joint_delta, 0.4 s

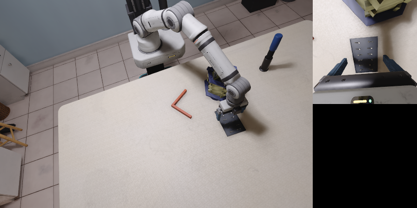R joints -23 53 68 0 58 -159, 687 267 55, 1 0 -100, -4 100 0, 110. Torso joints 419. Base. Camera 1062 -42 937, -53 -2 -85, 23 96 -17

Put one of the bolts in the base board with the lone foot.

R500497502500502500500 B500500500
